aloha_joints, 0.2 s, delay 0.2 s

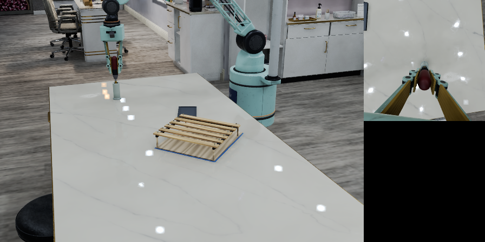R joints -1 36 93 0 51 -72, 846 10 174, 0 0 -100, 96 -30 0, 32. Torso joints 7. Base. Camera 1115 2313 786, -25 -89 -38, -96 28 -1
[-0.011, 0.634, 1.616, 0.004, 0.891, -1.262, 0.18, 0.007, 0.000, 0.000, 0.000]

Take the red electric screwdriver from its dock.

[-0.011, 0.601, 1.576, 0.004, 0.967, -1.262, 0.08, 0.008, 0.000, 0.000, 0.000]
